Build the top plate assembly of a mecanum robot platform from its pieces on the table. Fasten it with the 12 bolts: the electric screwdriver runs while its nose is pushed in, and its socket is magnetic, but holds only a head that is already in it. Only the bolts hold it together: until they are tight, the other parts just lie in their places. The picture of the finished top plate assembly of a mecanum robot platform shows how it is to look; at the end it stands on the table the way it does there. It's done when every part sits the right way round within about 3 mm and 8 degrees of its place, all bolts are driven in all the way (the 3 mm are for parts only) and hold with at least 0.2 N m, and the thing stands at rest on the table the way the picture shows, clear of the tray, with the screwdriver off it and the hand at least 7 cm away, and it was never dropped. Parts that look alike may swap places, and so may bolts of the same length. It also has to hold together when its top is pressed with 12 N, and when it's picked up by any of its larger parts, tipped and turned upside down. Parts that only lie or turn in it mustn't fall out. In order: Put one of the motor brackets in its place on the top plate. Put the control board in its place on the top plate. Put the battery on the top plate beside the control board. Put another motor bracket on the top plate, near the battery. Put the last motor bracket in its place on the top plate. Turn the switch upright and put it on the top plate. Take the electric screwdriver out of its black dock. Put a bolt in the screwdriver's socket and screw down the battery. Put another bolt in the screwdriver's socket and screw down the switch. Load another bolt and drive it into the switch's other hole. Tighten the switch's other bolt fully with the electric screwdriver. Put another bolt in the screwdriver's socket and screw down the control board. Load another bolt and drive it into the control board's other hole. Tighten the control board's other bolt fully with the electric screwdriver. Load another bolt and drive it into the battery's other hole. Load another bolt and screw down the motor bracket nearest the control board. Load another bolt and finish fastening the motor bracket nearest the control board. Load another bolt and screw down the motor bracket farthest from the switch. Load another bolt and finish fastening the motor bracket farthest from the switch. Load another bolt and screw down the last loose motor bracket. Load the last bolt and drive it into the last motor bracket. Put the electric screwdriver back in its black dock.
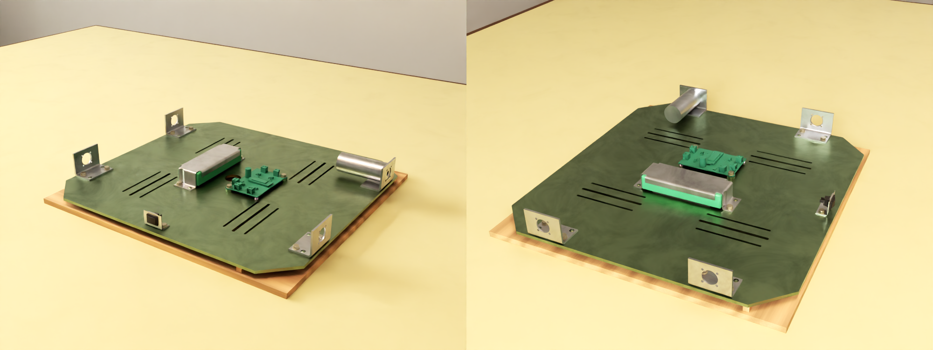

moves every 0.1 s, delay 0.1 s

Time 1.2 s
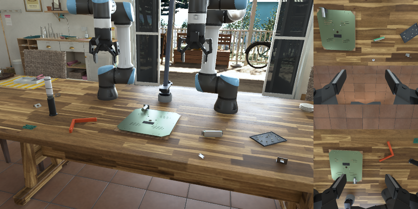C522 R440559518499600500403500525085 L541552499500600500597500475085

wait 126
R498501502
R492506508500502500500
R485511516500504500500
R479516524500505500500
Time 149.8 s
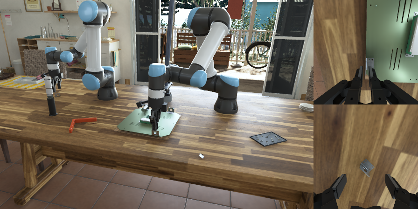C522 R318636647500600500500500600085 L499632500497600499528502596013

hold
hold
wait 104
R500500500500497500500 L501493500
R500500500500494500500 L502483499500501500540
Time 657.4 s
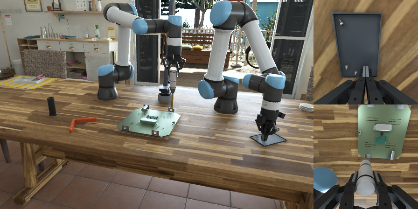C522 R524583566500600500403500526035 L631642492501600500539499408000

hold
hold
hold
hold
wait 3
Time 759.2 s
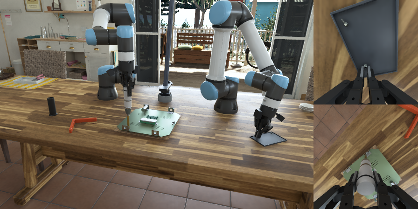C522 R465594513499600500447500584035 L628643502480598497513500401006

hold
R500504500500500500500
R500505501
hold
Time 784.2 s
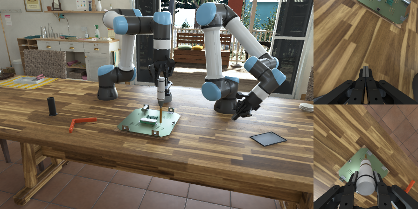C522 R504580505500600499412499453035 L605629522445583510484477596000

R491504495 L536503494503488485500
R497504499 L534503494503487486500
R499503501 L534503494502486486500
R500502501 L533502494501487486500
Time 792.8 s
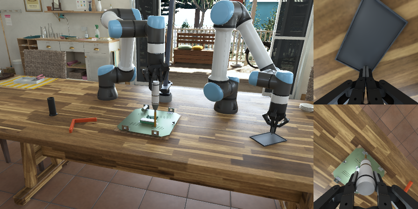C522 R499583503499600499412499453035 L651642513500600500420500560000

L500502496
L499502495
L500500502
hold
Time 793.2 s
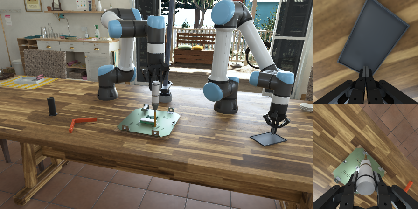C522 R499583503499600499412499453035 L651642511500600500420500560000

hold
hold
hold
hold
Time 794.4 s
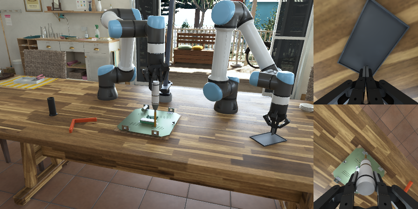C522 R499583503499600499412499453035 L650642511500600500420500560000

L500494501499501500510
L501489503500502500500
L503489504500503500500
L504493506500504500500
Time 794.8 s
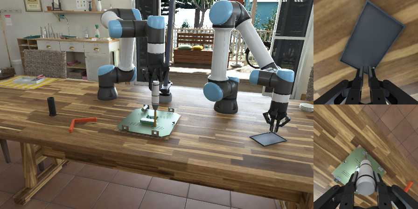C522 R499583503499600499412499453035 L651639511500600499421501562010

L504497506501504500500
L503498504501503500500
L502499503500502500500
L501499502
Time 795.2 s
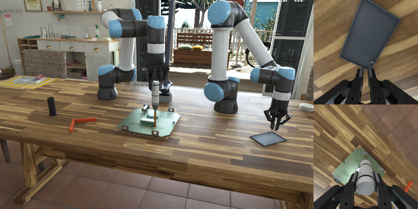C522 R499583503499600499412499453035 L652638513500600500425500566010

hold
hold
hold
hold
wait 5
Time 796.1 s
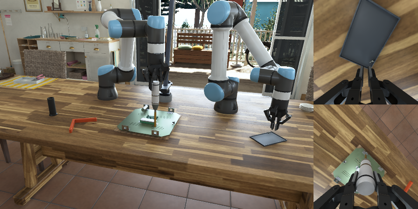C522 R499583503499600499412499453035 L652638514500600500425500566010

hold
hold
hold
hold
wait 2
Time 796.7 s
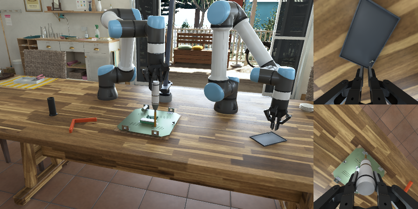C522 R499583503499600499412499453035 L652638514500600500425500566010

hold
hold
hold
hold
hold
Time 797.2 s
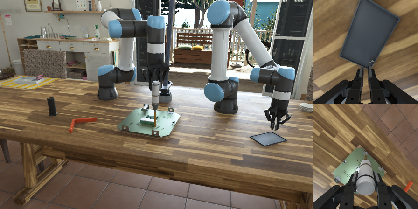C522 R499583503499600499412499453035 L652638514500600500425500566010

hold
hold
hold
hold
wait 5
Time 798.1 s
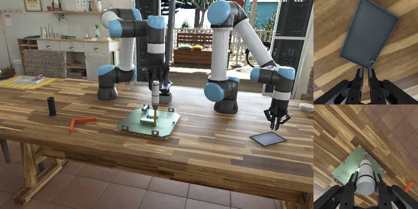C522 R499583503499600499412499453035 L652638514500600500425500566010

hold
hold
L500499500500501500490
L499499501500504500500
L498499501500507500500
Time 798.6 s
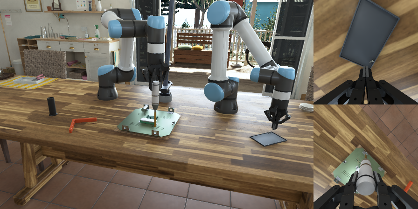C522 R499583503499600499412499453035 L652637514500600500427500568000

L496499501500511500500
L495498501500515500500
L494497502500516500500
L494497502500516500500
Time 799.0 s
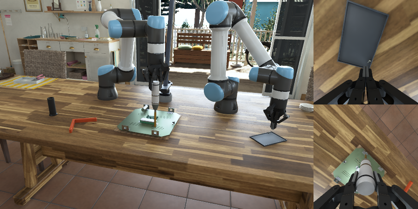C522 R499583503499600499412499453035 L651637514500600499440501580000

L495498501500514500500
L496499501500511500500
L497499501500508500500
L498499500500506500500
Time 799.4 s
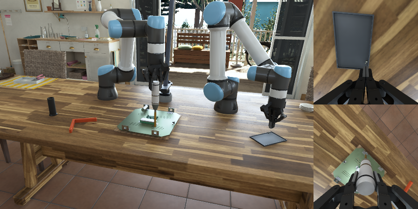C522 R499583503499600499412499453035 L649636515501600499456501590000

L499499500501504500500
L500500500501502500500
L500500500500501500500
hold
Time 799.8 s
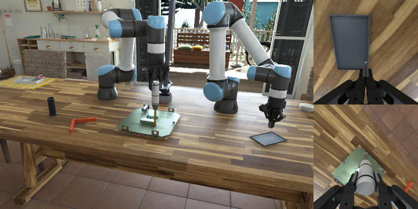C522 R499583503499600499412499453035 L648636515501600500461500592000

L500500500
hold
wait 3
L500500500500501500500
hold
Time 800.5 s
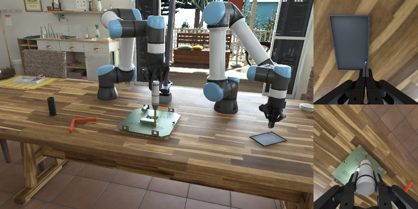C522 R499583503499600499412499453035 L648636515501600500461500592000

hold
hold
hold
hold
hold
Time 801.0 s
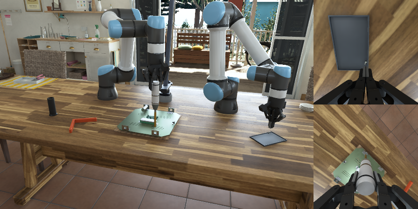C522 R499583503499600499412499453035 L648636515501600500462500592000

hold
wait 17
L500501500
L500506500
L501511501500500501500
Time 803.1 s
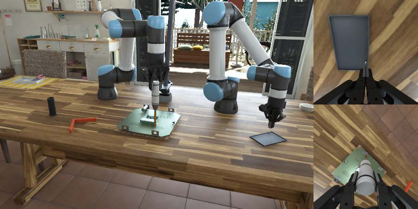C522 R499583503499600499412499453035 L648636515501600500462500592000

L501513501
L501511500
L501507500499499500500
L501504500
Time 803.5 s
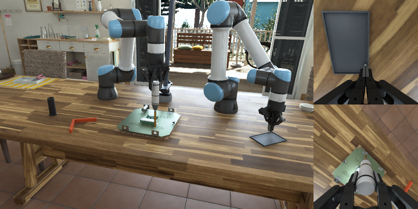C522 R499583503499600499412499453035 L648641515500600500462500592000

L500504500
hold
L499502500
hold
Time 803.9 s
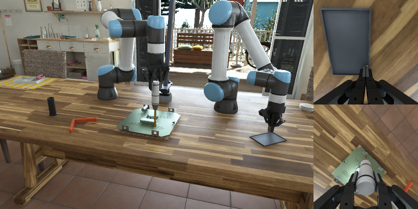C522 R499583503499600499412499453035 L649642515500600499461501592000

hold
L500502501
hold
L500502500
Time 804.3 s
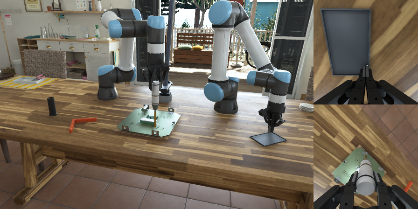C522 R499583503499600499412499453035 L649642515500600499461501592000

L499502498
L499502496
L500502496
L500502495
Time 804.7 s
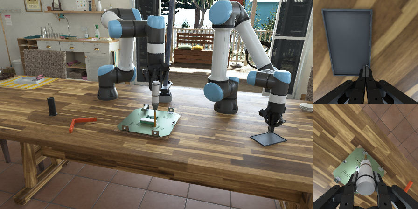C522 R499583503499600499412499453035 L649642514500600499461501592000

L500502495
L500502495
L500502496
L500502497
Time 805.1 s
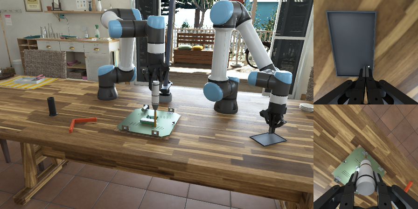C522 R499583503499600499412499453035 L649642512500600499461501592000

L500502498
hold
L499500500
L499497500500501500514
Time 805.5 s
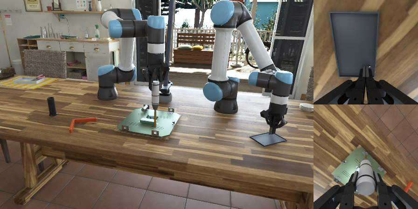C522 R499583503499600499412499453035 L649642511500600499461501592000

L500492501500503500510
L502489501500505500500
L505491501500510500500
L507495502500514500500
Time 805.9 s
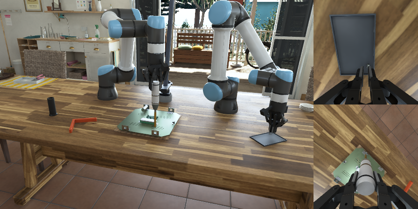C522 R499583503499600499412499453035 L649639511500600499465501593010

L506497502501515499500
L505498501501512499500
L504499500500509500500
L503499500500506500500
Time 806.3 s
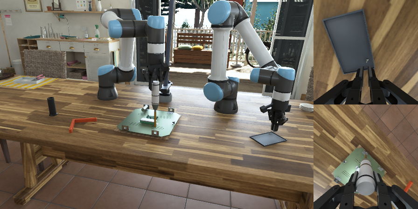C522 R499583503499600499412499453035 L652638512500600500484500599010

L501499500500503500500
L501500500500502500500
L501500500500502500500
L500500500
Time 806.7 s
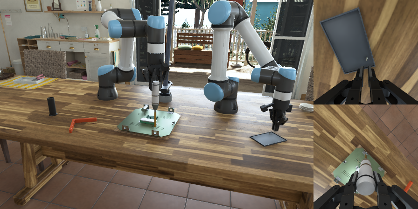C522 R499583503499600499412499453035 L653638512500600500491500600010

hold
hold
hold
hold
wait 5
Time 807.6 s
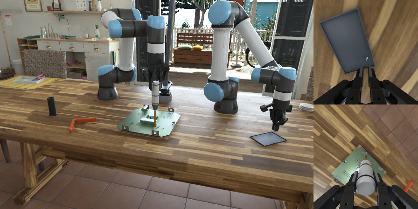C522 R499583503499600499412499453035 L653638512500600500491500600010

hold
hold
hold
hold
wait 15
